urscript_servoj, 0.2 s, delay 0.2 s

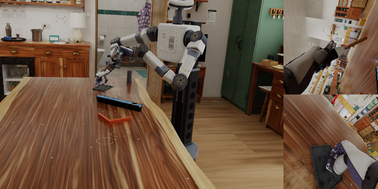R joints 50 61 -80 114 20 -66 84, 522 -287 15, 6 -1 -100, 96 -26 7, 2, tips 18 34 106, 18 60 108, 6 43 74, -10 40 66, -21 39 60. L joints 36 10 -46 113 -21 -64 5, 624 6 265, 82 24 -53, -54 62 -56, 0, tips 65 -96 78, 21 -35 84, 5 -31 74, -11 -29 66, -26 -29 62. Torso joints 664. Base. Camera 1687 1488 574, -64 -72 -28, -76 65 5
servoj([0.8783, 1.0675, -1.3900, 1.9947, 0.3453, -1.1461, 1.4716]) # right
rq_move(250) # right
set_thumb([0.018, 0.034, 0.106]) # right
set_index([0.018, 0.060, 0.108]) # right
set_middle([0.006, 0.043, 0.074]) # right
set_ring([-0.010, 0.040, 0.066]) # right
set_little([-0.021, 0.039, 0.060]) # right
servoj([0.6318, 0.1720, -0.8000, 1.9691, -0.3714, -1.1168, 0.0939]) # left
rq_move(255) # left
set_thumb([0.065, -0.096, 0.078]) # left
set_index([0.021, -0.035, 0.084]) # left
set_middle([0.005, -0.031, 0.074]) # left
set_ring([-0.011, -0.029, 0.066]) # left
set_little([-0.026, -0.029, 0.062]) # left
set_torso([0.664])
set_base([0.000, 0.000, 0.0000])

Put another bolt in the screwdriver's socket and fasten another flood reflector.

servoj([0.8652, 1.0400, -1.3912, 1.9752, 0.3261, -1.1580, 1.4916]) # right
set_little([-0.021, 0.039, 0.059]) # right
servoj([0.6325, 0.1706, -0.7983, 1.9715, -0.3674, -1.1212, 0.0933]) # left
set_thumb([0.065, -0.095, 0.080]) # left
set_index([0.022, -0.035, 0.079]) # left
set_middle([0.005, -0.034, 0.068]) # left
set_ring([-0.012, -0.031, 0.061]) # left
set_little([-0.026, -0.031, 0.060]) # left
